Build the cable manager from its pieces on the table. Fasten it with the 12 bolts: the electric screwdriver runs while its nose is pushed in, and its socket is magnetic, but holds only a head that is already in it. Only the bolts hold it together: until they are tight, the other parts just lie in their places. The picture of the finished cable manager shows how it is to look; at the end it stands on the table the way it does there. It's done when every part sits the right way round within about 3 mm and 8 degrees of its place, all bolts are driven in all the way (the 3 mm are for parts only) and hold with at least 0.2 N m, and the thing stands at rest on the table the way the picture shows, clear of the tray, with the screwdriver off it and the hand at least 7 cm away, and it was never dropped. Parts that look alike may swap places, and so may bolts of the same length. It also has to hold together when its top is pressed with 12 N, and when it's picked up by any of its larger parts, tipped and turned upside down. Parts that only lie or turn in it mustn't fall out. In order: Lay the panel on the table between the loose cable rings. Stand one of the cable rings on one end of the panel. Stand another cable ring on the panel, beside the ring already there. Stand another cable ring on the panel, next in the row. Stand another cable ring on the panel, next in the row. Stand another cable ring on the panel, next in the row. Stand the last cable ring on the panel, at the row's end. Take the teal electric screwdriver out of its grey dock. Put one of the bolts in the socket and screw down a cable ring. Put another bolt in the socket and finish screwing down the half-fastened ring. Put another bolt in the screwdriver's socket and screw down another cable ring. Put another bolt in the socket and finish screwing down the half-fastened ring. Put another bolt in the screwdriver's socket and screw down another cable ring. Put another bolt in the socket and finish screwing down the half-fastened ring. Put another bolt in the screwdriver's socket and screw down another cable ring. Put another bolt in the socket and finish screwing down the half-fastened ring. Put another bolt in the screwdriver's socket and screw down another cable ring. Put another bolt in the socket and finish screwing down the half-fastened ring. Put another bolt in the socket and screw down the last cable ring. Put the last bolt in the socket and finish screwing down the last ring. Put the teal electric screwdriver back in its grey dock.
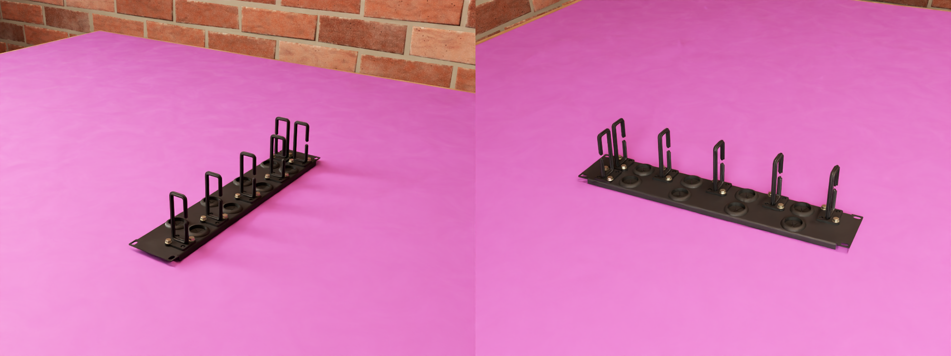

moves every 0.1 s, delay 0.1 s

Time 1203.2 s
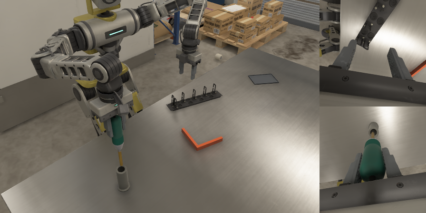C538 R472636392501600500428501431036e416600434 L537663516499600499570500429060e553586584

R499507501
R498513501
R498520500
R499528500
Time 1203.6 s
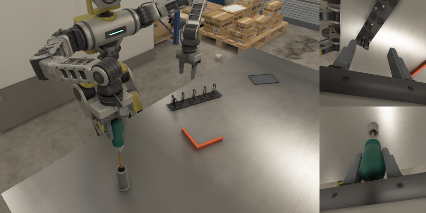C538 R471639392501600500428501431036e414602433 L537663516499600499570500429060e553586584

R500532500
R499533499
R499530499
R499527500
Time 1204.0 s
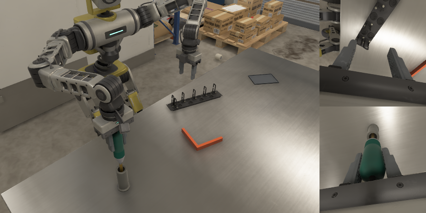C538 R471653392501600500427501431036e411609432 L537663516499600499570500429060e553586584

R499522501
R500515501
R501509501
R500505501
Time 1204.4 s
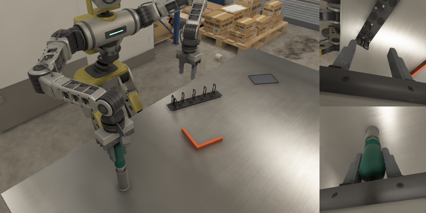C538 R471664392501600500428501431036e410613431 L537663516499600499570500429060e553586584

R500503500
hold
hold
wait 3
R500501499499500500515
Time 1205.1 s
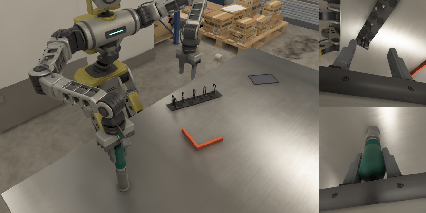C538 R471665392501600500428501431036e410614431 L537663516499600499570500429060e553586584

R500502499499500500504
R500502500
hold
R500500500500500500524
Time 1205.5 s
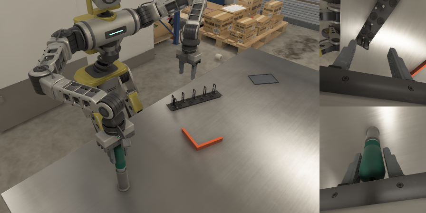C538 R471666392501600500428500431040e410614431 L537663516499600499570500429060e553586584

hold
hold
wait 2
R500499500
R499497500
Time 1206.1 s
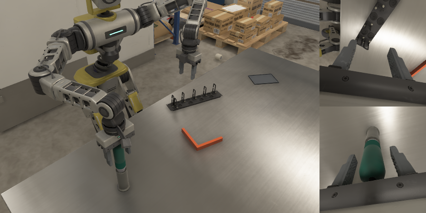C538 R471666392501600500428500431064e410614431 L537663516499600499570500429060e553586584

R499491500
R499483500
R500475500e502486501
R500470500
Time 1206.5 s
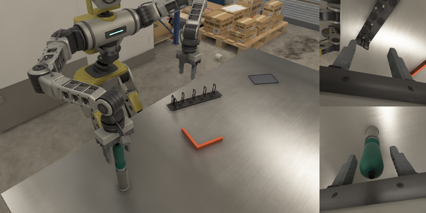C538 R471662392501600500428500431064e410612431 L537663516499600499570500429060e553586584

R499469500
R500470500
R500475500
R500482501
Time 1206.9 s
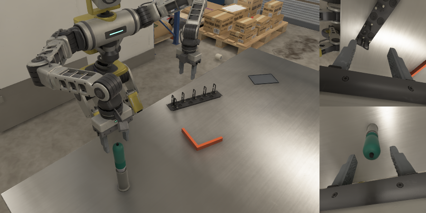C538 R471649392501600500428501431064e411606432 L537663516499600499570500429060e553586584

R500490500
R500496500
hold
hold
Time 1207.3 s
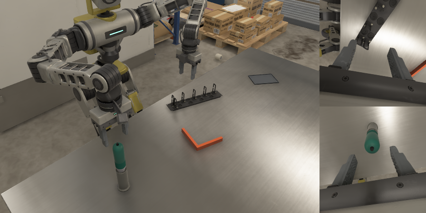C538 R470643392501600500428501431064e412604433 L537663516499600499570500429060e553586584

hold
hold
hold
hold
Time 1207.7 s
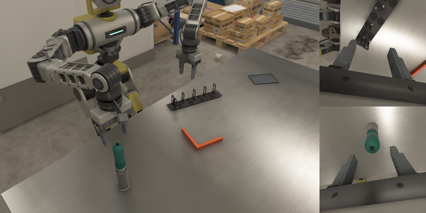C538 R471643392501600500428500431064e412604433 L537663516499600499570500429060e553586584

hold
hold
hold
hold
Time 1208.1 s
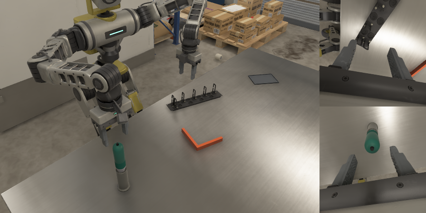C538 R471643392501600500428500431064e412604433 L537663516499600499570500429060e553586584

done
